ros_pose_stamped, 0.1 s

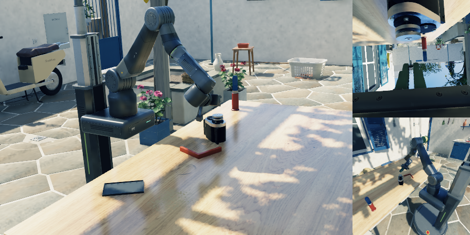R 561 60 948, -5 93 -36, -100 -6 -1, 8. Base. Camera 1388 -1584 1441, -51 81 -29, 85 52 -5
pose: {position: {x: 0.5611, y: 0.0599, z: 0.9477}, orientation: {x: -0.603, y: 0.563, z: 0.408, w: 0.390}}
gripper: {position: 0.0083}
base: {forward: 0.0000, left: 0.0000, turn_left: 0.000}

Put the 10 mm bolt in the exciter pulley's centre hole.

pose: {position: {x: 0.5632, y: 0.0666, z: 0.9271}, orientation: {x: -0.599, y: 0.560, z: 0.416, w: 0.393}}
gripper: {position: 0.0000}
base: {forward: -0.0001, left: 0.0001, turn_left: 0.000}
